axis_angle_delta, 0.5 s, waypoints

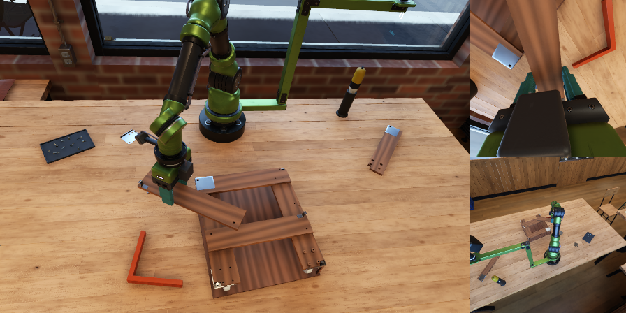R 378 -161 139, 0 0 -100, 86 -50 0, 55. Camera 837 -120 778, -66 14 -74, 12 99 8

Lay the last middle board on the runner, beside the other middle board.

position: 1.5 11.5 -0.4; rotation: 0.00 0.00 1.00 27.3; gripper: 4.6
